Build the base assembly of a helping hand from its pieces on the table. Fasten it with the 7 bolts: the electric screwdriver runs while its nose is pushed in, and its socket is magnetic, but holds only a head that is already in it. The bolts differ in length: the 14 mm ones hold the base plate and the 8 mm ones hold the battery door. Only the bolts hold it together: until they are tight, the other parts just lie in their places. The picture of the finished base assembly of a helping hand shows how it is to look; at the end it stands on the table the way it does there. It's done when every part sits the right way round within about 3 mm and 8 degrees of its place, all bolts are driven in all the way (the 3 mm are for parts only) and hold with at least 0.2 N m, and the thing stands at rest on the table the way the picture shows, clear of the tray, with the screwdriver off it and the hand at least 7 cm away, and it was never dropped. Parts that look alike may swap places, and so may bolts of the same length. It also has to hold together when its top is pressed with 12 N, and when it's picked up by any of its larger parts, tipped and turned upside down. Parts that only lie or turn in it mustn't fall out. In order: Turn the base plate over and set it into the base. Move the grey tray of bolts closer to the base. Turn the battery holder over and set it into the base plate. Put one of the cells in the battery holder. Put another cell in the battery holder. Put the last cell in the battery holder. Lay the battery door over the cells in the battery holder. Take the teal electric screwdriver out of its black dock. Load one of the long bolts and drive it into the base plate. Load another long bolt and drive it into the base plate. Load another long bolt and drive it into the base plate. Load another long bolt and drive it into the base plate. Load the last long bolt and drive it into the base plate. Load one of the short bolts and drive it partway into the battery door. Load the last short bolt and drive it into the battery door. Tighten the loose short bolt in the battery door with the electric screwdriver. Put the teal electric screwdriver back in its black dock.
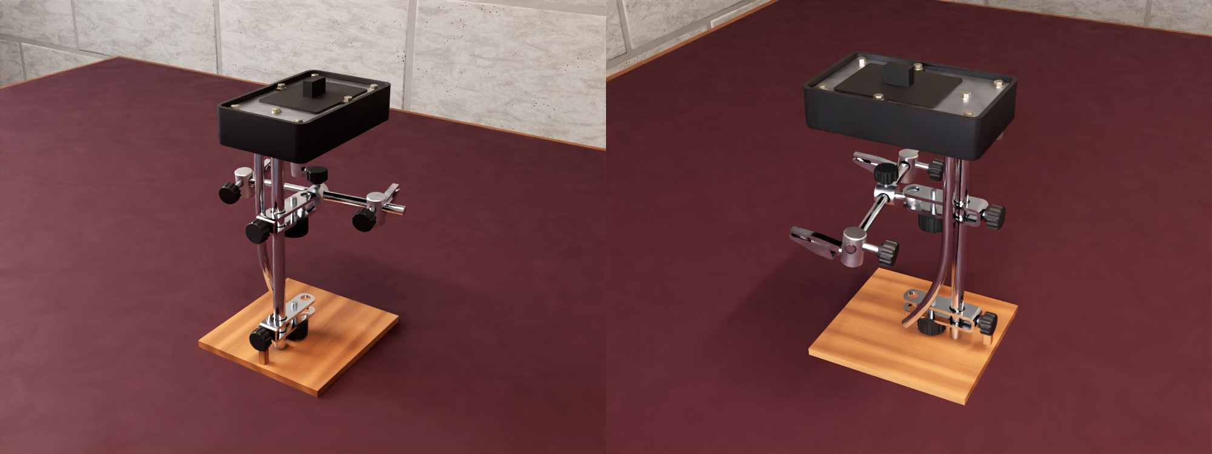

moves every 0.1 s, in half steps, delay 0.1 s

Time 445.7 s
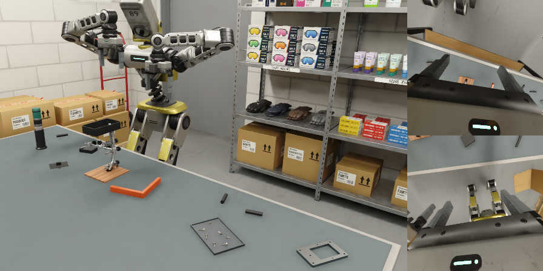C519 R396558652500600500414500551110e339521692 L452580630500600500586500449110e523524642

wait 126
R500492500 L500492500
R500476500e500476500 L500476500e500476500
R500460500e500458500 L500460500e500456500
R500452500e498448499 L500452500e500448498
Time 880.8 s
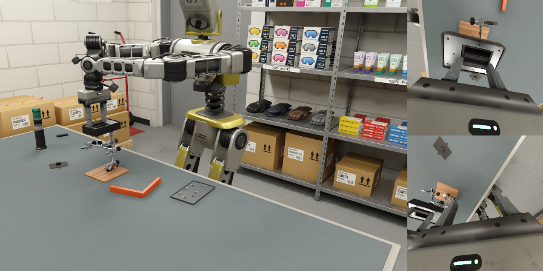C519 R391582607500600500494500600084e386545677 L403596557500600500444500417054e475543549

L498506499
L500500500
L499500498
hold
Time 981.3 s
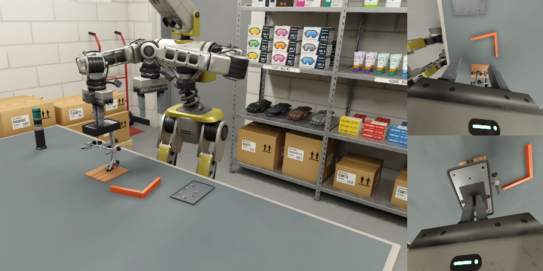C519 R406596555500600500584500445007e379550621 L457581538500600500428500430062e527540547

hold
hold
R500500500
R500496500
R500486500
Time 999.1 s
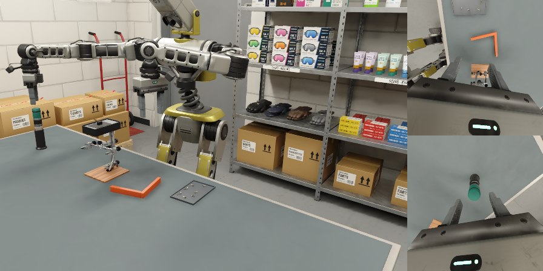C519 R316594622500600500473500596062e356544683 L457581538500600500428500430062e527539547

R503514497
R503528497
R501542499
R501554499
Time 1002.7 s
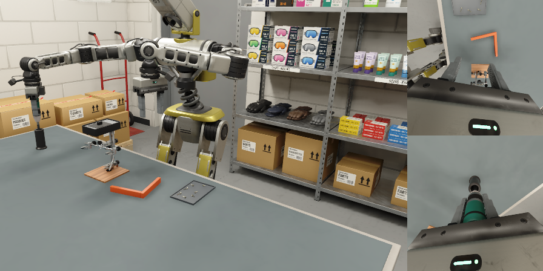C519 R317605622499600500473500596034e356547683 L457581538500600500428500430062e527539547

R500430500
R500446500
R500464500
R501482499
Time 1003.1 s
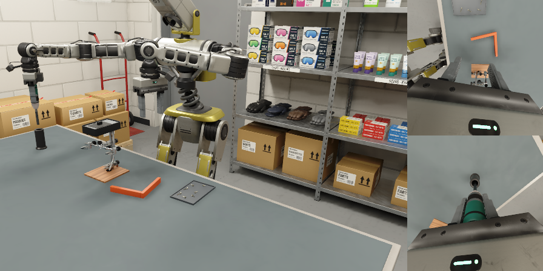C519 R317591622499600500473500596034e356544682 L457581538500600500428500430062e527539547

hold
hold
hold
hold
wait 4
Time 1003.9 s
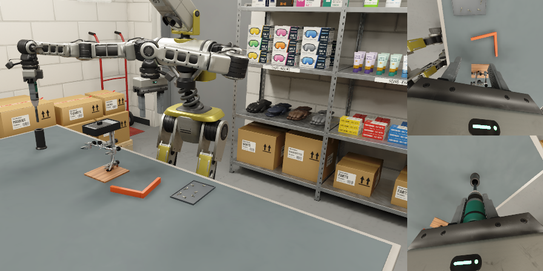C519 R317589622499600500473500596034e356543682 L457581538500600500428500430062e527539547

hold
hold
hold
hold
hold
hold
hold
hold
hold
R500498500
hold
hold
hold
R500498500
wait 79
L500500500500500500460
R506496497500498500500 L504506498500500500460
R514492494500496500500 L510514496500498500460
R531484488500492500500e500490506 L522528491500494500481
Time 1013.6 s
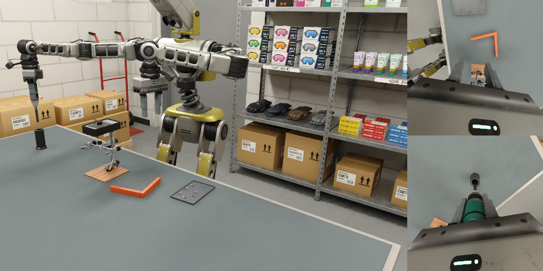C519 R317589622499600500472500596034e356543682 L457582538500600500428500430029e527539547

R548476479500488500500 L535544487500492500500
R564470470500484500500 L548560482500490500500
R577468466500480500500 L558572478500488500500
R581466464500478500500 L562578476500486500500
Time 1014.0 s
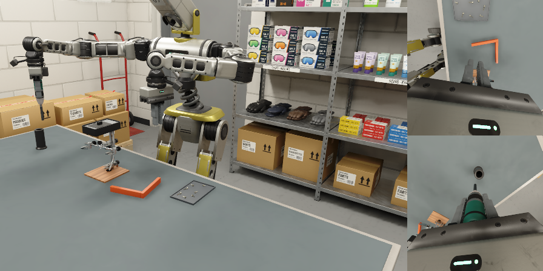C519 R326585618499600500464499593034e356542683 L464591535500600500432500426010e534543548

R580466466499478499500 L562578476500486500500
R581466464500480497500 L560576478500486500500
R581466464501480499500 L560576478500488500500
R581464464500478500500 L558572478499488501500
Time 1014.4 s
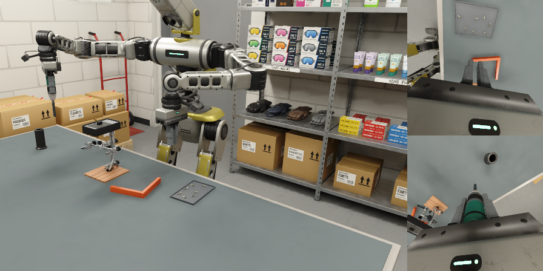C519 R344578610499600500450500587034e356541679 L477607530500600500440500420010e546550550

R581464464500478500500e501486462 L550564479499488501500
R581466464500478500500 L539548485499492499500e524514509
R580466463500478500500e503476456 L525530491499494499500
R578466464500478500500e506456459 L513516496e509512503
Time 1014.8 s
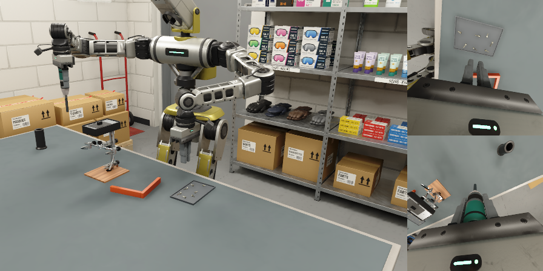C519 R361571603499600500437499578034e356539671 L487620526500600500447500415010e553553553

R581460464499478499500e510444457 L506502497
R581466467501478499500e513454452
R580460463500480500500e517454447
R581464464499480499500e520452447
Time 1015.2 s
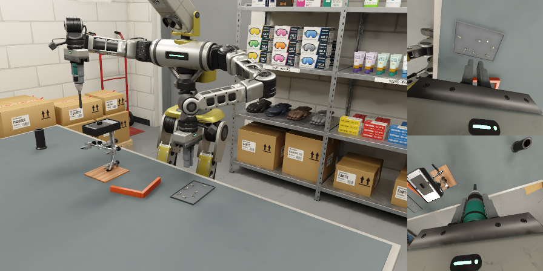C519 R378564595499600500425499566034e358530661 L489623525500600500448500415010e554555554

R581466464500478500500
R574466466500480500500e529458447
R566472472500482500500e529458458
R550476479499486499500
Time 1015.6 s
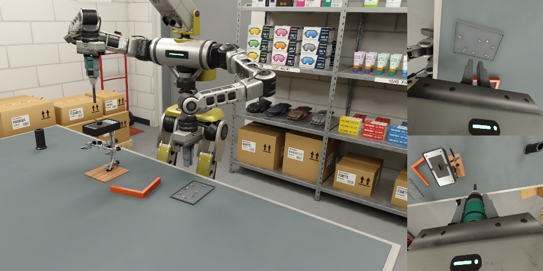C519 R395557588499600500416499554034e363521649 L489623525500600500448500415010e554555554

R534482485499490499500
R518492490
R507496496
hold
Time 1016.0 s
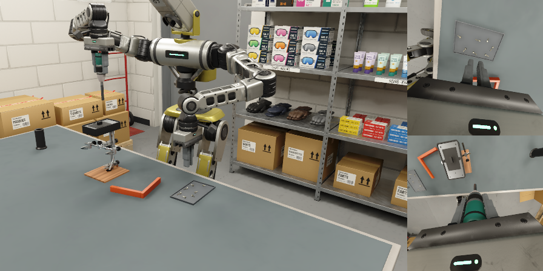C519 R403553584499600500412499547034e366517644 L489623525500600499448500415010e554555554

hold
hold
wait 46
L500500500500502500500
L501502499500508500500
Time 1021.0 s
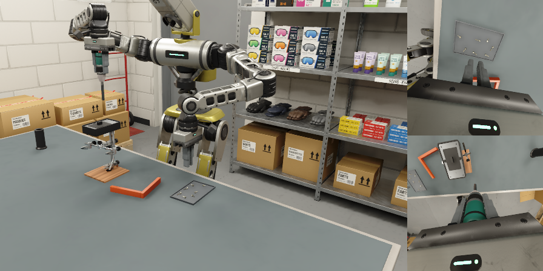C519 R403553584499600499412500548034e366517643 L489623525500600500448500415010e554555554

L501506499500518500500
L504510498500532500500
L508514497500544500500
L510516496500554500500
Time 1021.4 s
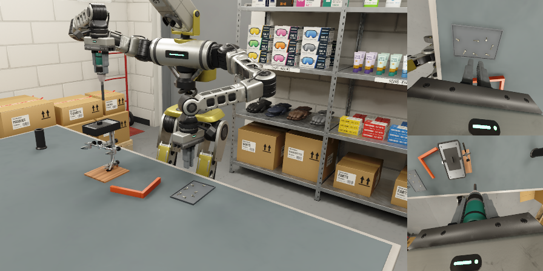C519 R403553584499600499412500548034e366517643 L490624525500600500434500425010e554555554

L513518495500562500500
L513520495500566500500
L513520496500566500500
L511518497500566500500
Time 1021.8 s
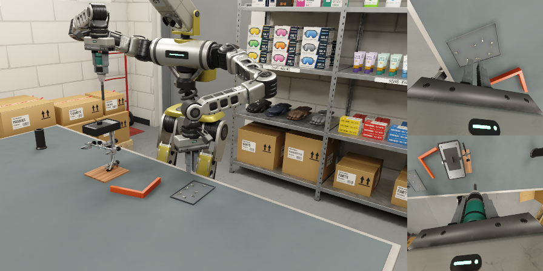C519 R403553584499600499412500548034e366517643 L492628524500600500408500462010e555556554

L513518495500566500500
L513518495500566500500
L513520495500566500500
L513520495500564500500e501496499
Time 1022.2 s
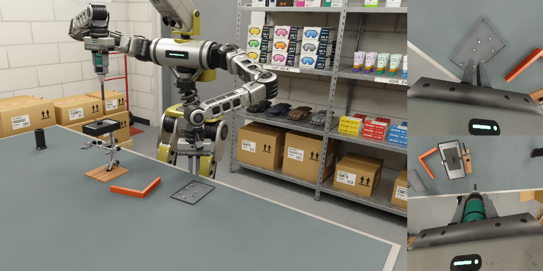C519 R403553584499600499412500548034e366517643 L495632523500600500400500510010e556557555

L511520497500560500500
L510520496500550500500
L507524498500538500500
L504526498500524500500
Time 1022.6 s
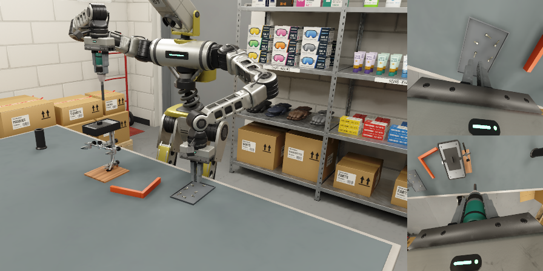C519 R403553584499600499412500548034e367517643 L497637522500600500412500548010e556557555

L501522499500512500500
L500516500
L499510501
hold
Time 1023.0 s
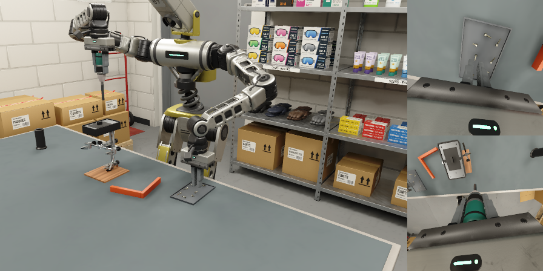C519 R403553584499600499412500548034e367517643 L497641522500600500417500555010e555559555

hold
L500500500
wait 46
L501504499
L501508499
L501510501
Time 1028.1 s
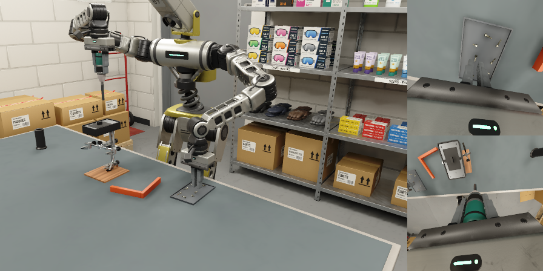C519 R403553584499600499412500548034e367517643 L497642522500600500416500555010e555559555

L501510501
L501510501
L500510500
L500510500
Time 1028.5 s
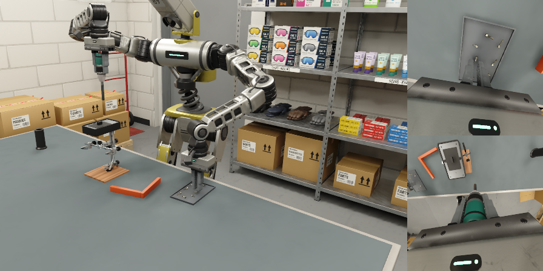C519 R403553584499600499412500548034e367517643 L497644522500600500417500555010e555560555

L501508499
L501508499
L500508500
L500508500
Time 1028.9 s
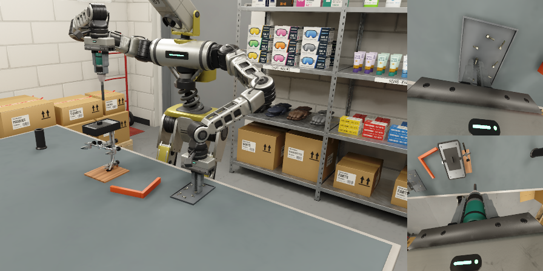C519 R403553584499600499412500548034e367517643 L497646522500600500416500555010e554561555

L500508500
L500500500
hold
hold
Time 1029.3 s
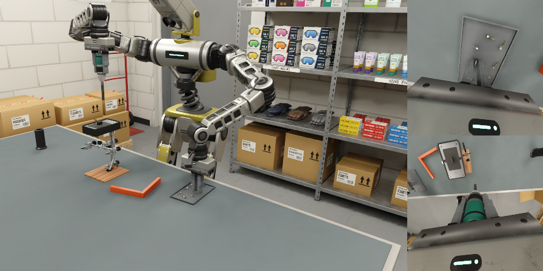C519 R403553584499600499412500548034e367517643 L497646522500600500417500555010e554561555

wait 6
L500500500499500501490
hold
hold
hold
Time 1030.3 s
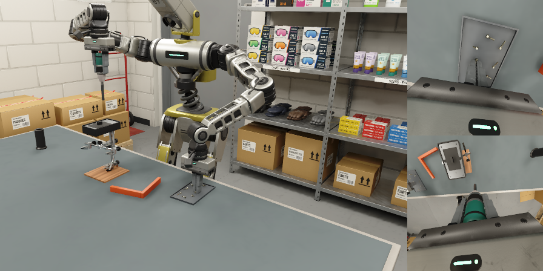C519 R403553584499600499412500548034e367517643 L497646522500600500417500555002e554561555

hold
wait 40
R508500497 L500496500
R520504494 L499490501
R538510486 L493482507503508506500
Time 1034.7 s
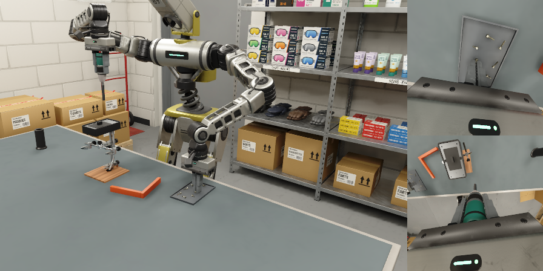C519 R404554584499600499412500548034e367517643 L497646522500600500417500555002e554561555

R555516480 L486476517506516514500
R570522476 L474472530508528527500
R581524473 L464470540509538539500
R586524471 L457468548508544547500
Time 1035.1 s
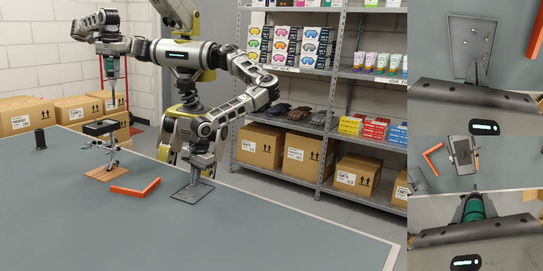C519 R417558579499600500412499548034e371517636 L493641527486599505427486567002e558560556

R587524470e550496442 L452466550505546552500
R586526469 L452464553503548555500
R587526467 L454464553498546557500
R587526467 L454464553494544558500
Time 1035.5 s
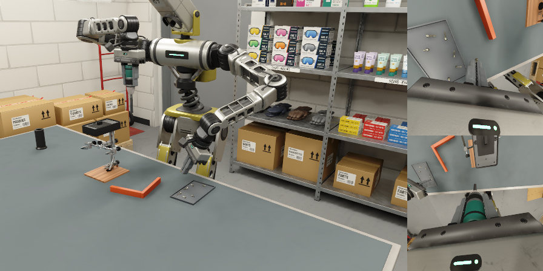C519 R435564573499600500412499548034e381517623 L483633538454587518464463585002e566560561

R586526469 L453462552491542561500
R583526471 L454460553487538562500
R579526473 L454460553483534564500
R565528479 L456460552480530564500
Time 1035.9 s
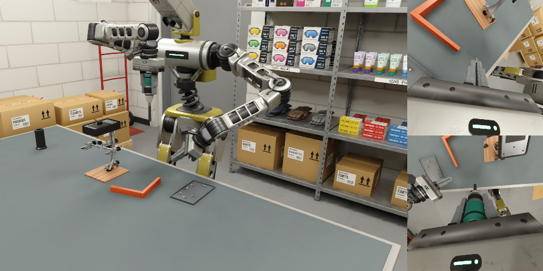C519 R453570566499600500412499548034e395519612 L474625549428562530507463593002e571564566

R549530483 L457460550479526566500
R528528488 L461462546480520561500
R514526494 L467466540481516554500
R504518498 L477474530484510540500
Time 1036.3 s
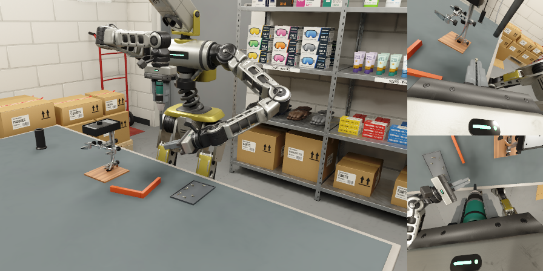C519 R462576563499600500412499548034e405522607 L465617559412530537535487593002e572573571

R500510500 L485484519489506526500
R499504501 L493492510495504514500
hold
hold
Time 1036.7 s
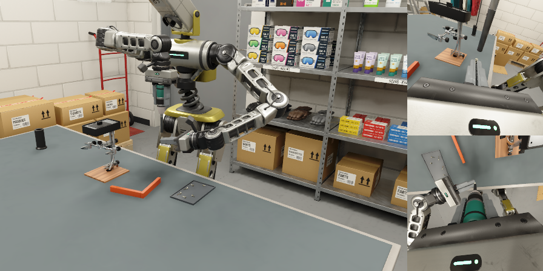C519 R462579563499600499412500548034e405524606 L462614563410517539540500592002e571579574

hold
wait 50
R500502500e501494501
R500508500
R501514499
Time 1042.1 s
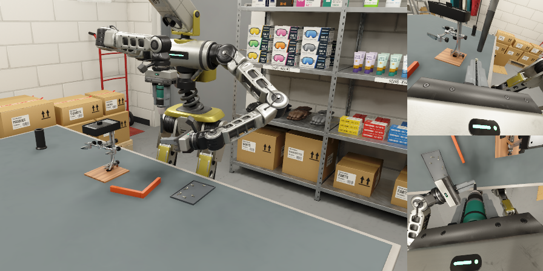C519 R462579563499600500412500548034e405523606 L462614563410517539540500592002e571579574

R501516499
R500516500
R500512500
R500508500
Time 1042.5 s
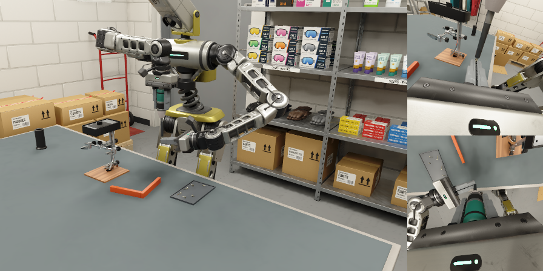C519 R463583563499600499412500547034e405525606 L462614563410517539540500592002e571579574

R499504499
R499502499
R500500497
R503500500
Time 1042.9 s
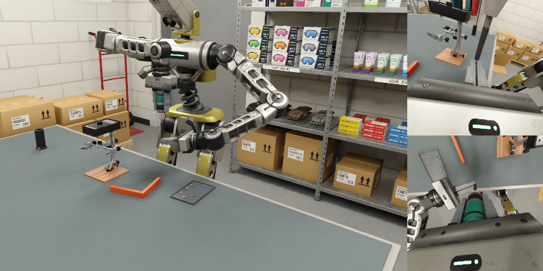C519 R462584562500600500412500548034e405526606 L462614562410518539540500592002e571579574

hold
R502500504
hold
R497500503
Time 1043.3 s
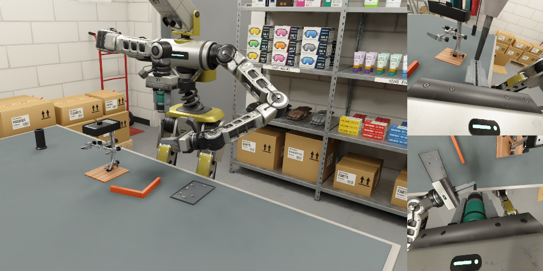C519 R463584563499600499412500548034e405525606 L462614563410518539540500592002e571579574

hold
R497500500
R497500497
hold
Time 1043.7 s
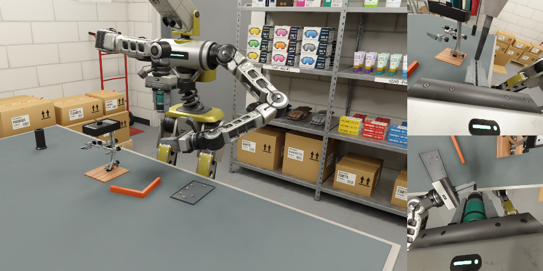C519 R462584563500600499412500547034e405526606 L462614563410518539540500592002e571579574

R500504500 L500498500
R501508501
R501512501
R500514500
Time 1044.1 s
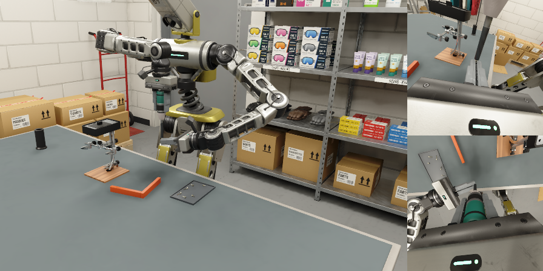C519 R463584563500600499412500548034e405526606 L462614563410518539540500592002e571579574

R500512500
L500494500501500504500
L499492501504500510500
L499494501506498514500
